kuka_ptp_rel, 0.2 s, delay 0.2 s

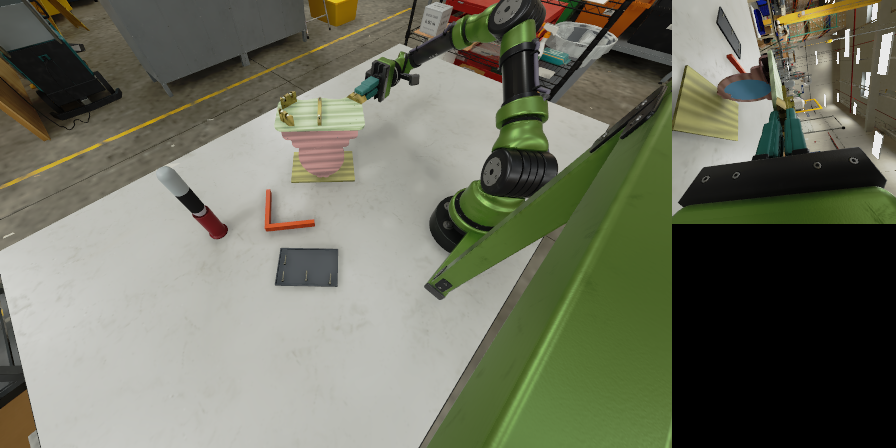R joints 52 58 34 81 4 122 -81, 422 -38 944, -7 100 0, 0 0 100, 9. Camera 28 452 1291, 36 -36 -86, -71 -71 0

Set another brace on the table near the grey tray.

PTP_REL {A1 0.23, A2 -0.51, A3 0.27, A4 -0.28, A5 -0.20, A6 0.70, A7 0.29}
GRIP(6.5)
